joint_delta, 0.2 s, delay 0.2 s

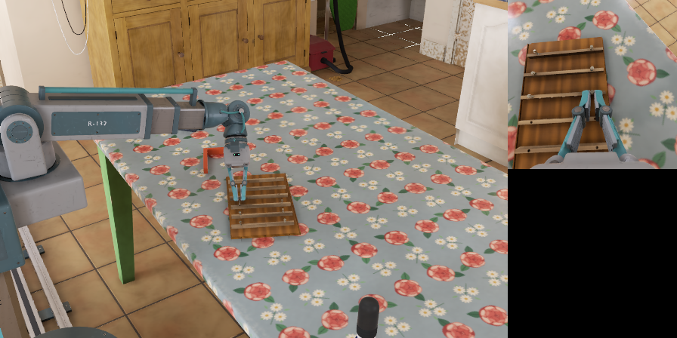R joints 5 78 56 56 -35 -94 -64, 545 -175 39, -28 -55 -79, -88 47 -2, 6. Torso joints 605. Base. Camera -124 -1386 914, 44 75 -50, 86 -52 -2

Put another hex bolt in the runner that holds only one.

R501497500500500503502499
